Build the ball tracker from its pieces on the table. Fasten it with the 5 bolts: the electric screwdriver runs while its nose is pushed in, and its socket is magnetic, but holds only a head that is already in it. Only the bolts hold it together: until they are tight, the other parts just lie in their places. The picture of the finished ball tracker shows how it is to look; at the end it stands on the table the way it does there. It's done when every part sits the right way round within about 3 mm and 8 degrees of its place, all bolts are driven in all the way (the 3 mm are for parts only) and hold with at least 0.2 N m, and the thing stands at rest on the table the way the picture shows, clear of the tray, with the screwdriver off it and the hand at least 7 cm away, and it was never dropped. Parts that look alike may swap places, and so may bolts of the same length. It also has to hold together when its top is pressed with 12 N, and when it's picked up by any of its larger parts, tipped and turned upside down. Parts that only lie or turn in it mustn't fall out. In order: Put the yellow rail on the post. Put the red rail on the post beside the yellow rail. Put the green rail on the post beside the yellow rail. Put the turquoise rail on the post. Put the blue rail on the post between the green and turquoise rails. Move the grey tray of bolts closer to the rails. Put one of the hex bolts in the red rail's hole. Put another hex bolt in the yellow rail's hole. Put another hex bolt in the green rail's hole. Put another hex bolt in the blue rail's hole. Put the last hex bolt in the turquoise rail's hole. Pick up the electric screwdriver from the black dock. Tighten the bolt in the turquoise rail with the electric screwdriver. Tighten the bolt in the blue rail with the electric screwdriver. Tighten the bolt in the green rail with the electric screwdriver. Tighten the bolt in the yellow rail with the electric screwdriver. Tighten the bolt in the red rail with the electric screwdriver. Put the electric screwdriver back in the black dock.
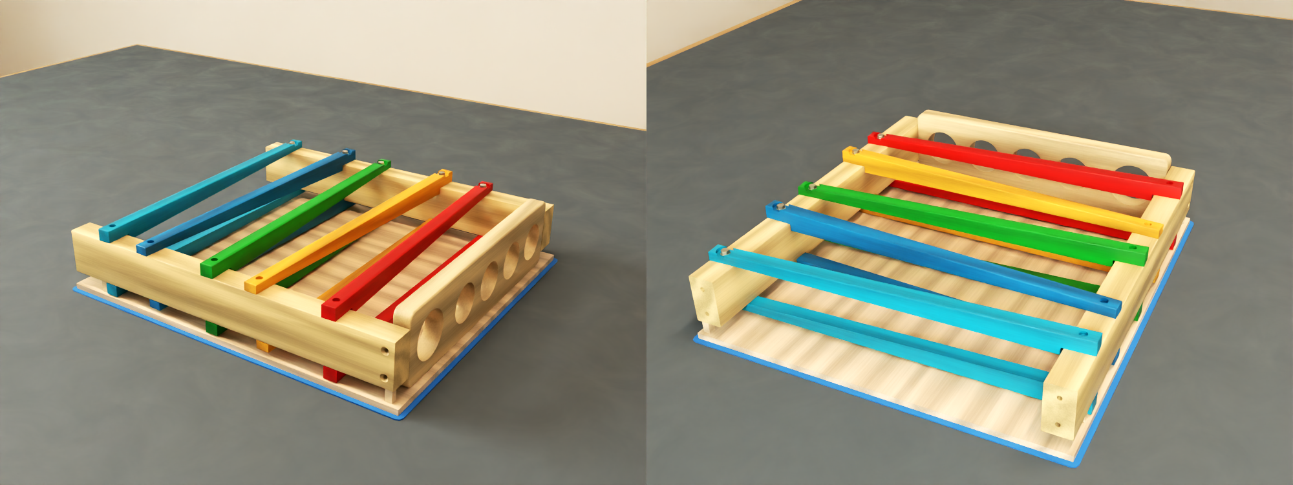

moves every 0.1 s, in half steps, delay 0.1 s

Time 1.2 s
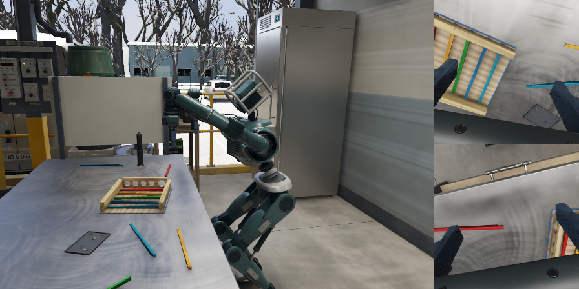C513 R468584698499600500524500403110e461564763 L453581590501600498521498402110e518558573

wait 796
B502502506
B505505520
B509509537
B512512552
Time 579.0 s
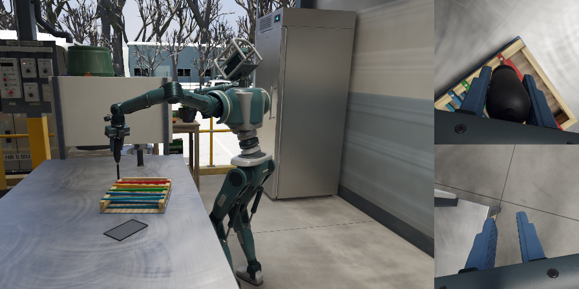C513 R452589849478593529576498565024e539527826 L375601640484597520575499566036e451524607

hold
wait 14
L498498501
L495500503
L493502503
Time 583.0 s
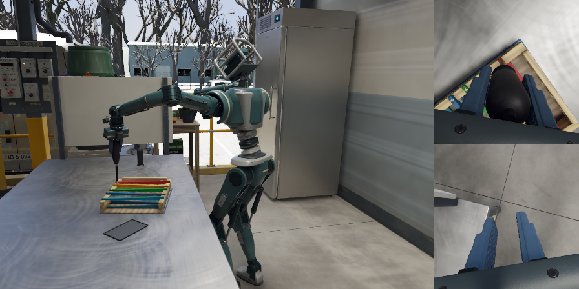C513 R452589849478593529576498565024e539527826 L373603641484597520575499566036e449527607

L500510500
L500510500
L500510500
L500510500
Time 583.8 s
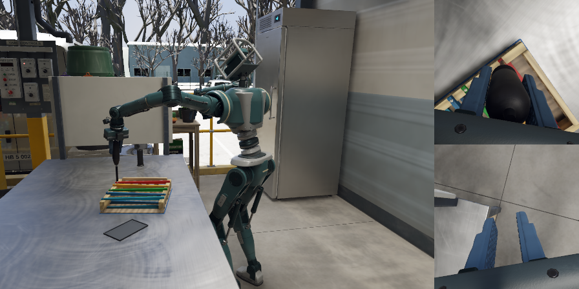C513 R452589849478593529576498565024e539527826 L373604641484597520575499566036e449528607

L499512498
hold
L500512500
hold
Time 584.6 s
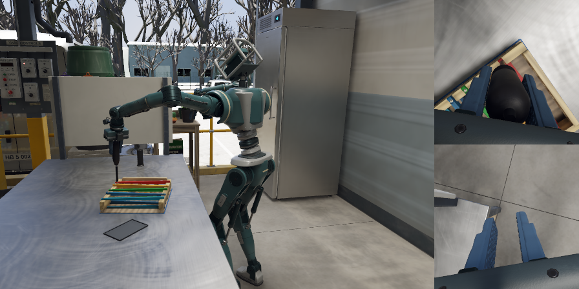C513 R452589849478593529576498565024e539527826 L373605641484597520575499567036e449528607

hold
hold
L500514500
hold
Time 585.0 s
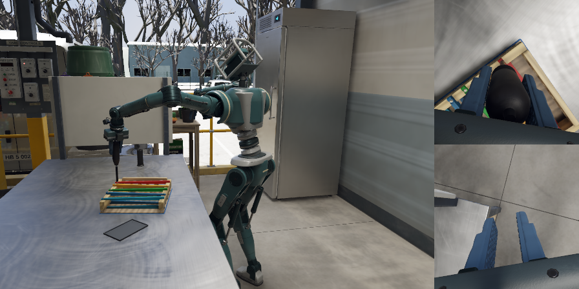C513 R452589849478593529576498565024e539527826 L373605641484597520575499567036e449528607

hold
hold
L500514500
hold
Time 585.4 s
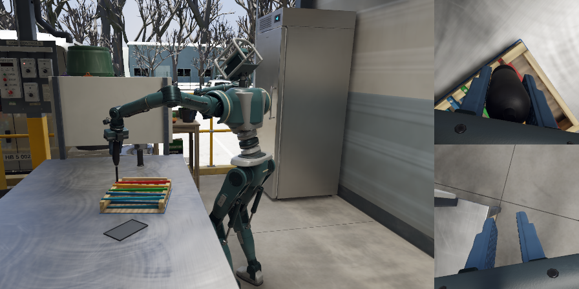C513 R452589849478593529576498565024e539527826 L373605641484597520575499567036e449528607

hold
hold
L500514500
hold
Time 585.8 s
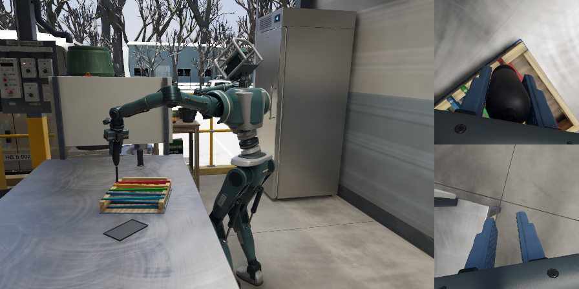C513 R452589849478593529576498565024e539527826 L373605641484597520575499567036e449528607

hold
L500514500
hold
hold
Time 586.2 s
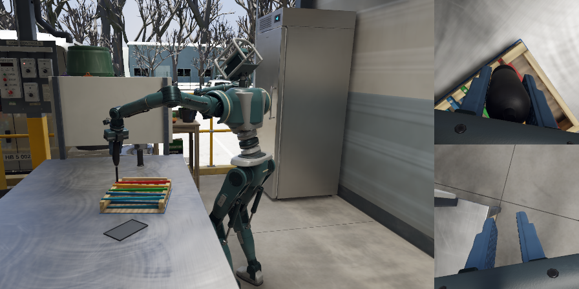C513 R452589849478593529576498565024e539527826 L373605641484597520575499567036e449528607

L500514500
hold
hold
L500514500
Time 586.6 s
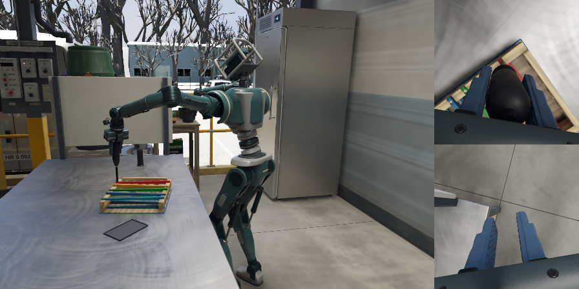C513 R452589849478593529576498565024e539527826 L373605641484597520575499567036e449528607

hold
hold
L500514500
hold
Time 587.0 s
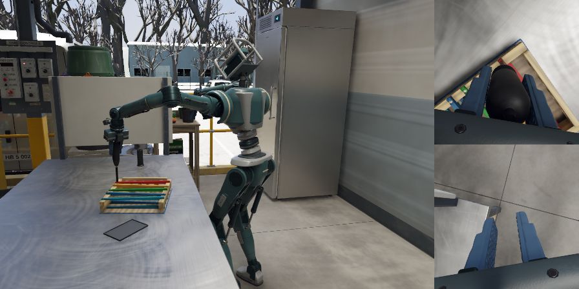C513 R452589849478593529576498565024e539527826 L373605641484597520575499567036e449529607

hold
L500514500
hold
L500514500
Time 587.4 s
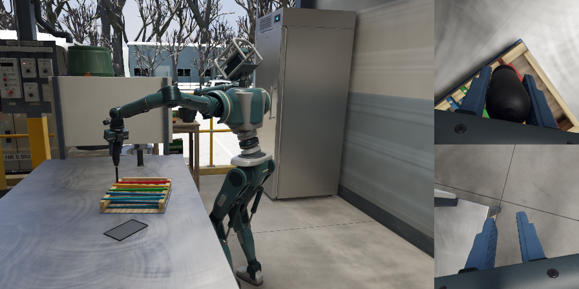C513 R452589849478593529576498565024e539527826 L373606641484597520575499567036e449529607

hold
L500516500
hold
L500514500
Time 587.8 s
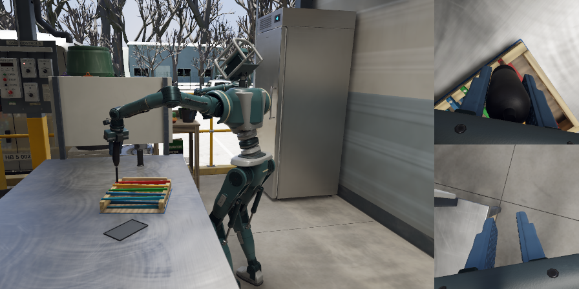C513 R452589849478593529576498565024e539527826 L373606641484597520575499567036e449529607

hold
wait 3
Le499520494
hold
hold
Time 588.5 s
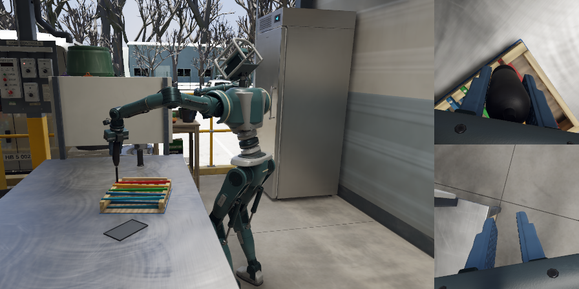C513 R452589849478593529576498565024e539526826 L373606641484597520575499567036e449530607

hold
hold
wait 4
Le499524494
hold
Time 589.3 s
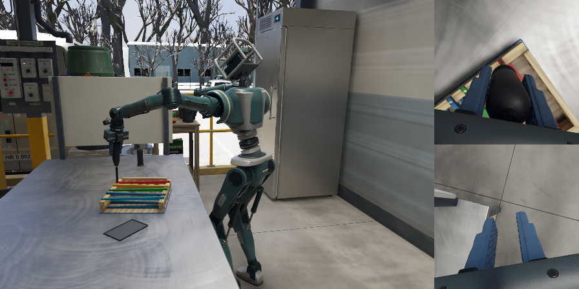C513 R452589849478593529576498565024e539526826 L373606641484597520575499566036e449531606

Le501530493
hold
Le500524496
L500510500
